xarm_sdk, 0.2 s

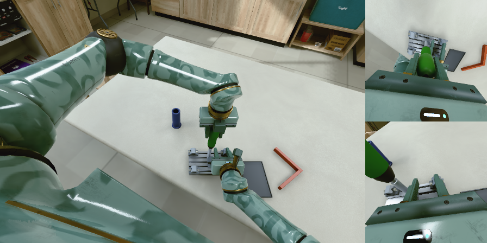R 487 78 61, 77 44 -47, 50 -86 0, 39. L 454 119 197, 1 0 -100, 50 -87 1, 36. Base. Camera 98 37 719, 53 31 -79, 50 -87 0
right.set_servo_cartesian([487.1, 77.8, 60.8, 179.4, -62.1, 30.7])
right.set_gripper_position(302)
left.set_servo_cartesian([453.6, 118.9, 197.2, 179.7, -0.4, 30.1])
left.set_gripper_position(275)
base.move(0.0, 0.0, 0.0)

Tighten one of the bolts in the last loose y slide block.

right.set_servo_cartesian([487.6, 78.0, 59.6, 179.7, -61.9, 30.4])
left.set_servo_cartesian([453.7, 119.6, 193.6, 179.8, -0.5, 30.0])
left.set_gripper_position(194)
base.move(0.0, -0.1, 0.0)
